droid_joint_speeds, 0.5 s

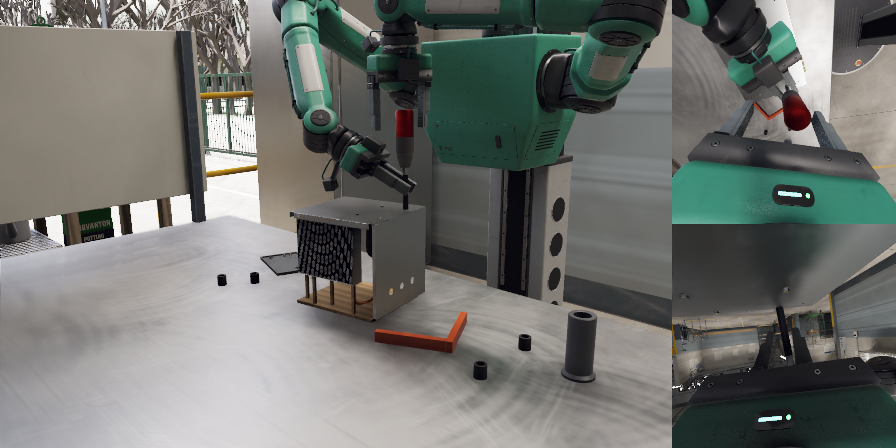R joints 120 6 -144 99 -138 -42 -132, 497 107 232, -32 81 -49, -92 -39 -4, 24. L joints 109 33 -90 109 -71 94 147, 504 97 353, -1 -1 -100, -94 33 0, 86. Torso joints 616. Camera 1343 864 438, -64 -73 -24, -75 67 -3

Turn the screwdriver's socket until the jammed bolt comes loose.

[-0.23, 0.41, 0.44, 0.41, 0.51, 1.01, -0.33, 0.78, 0.00, 0.00, 0.00, 0.00, 0.00, 0.00, 0.00, 0.22, 0.000]
